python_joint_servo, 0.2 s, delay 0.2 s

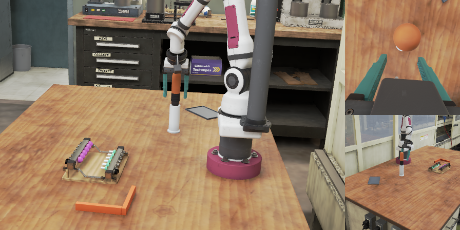R joints 43 9 131 -36 35 60, 203 -264 156, 0 -31 -95, -100 0 0, 60. Camera 150 1472 652, 3 -95 -31, -100 -5 5
arm.servo_j([0.754, 0.151, 2.290, -0.620, 0.611, 1.040])
arm.gripper.move(0.060)

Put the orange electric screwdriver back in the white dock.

arm.servo_j([0.724, 0.113, 2.310, -0.614, 0.642, 1.045])
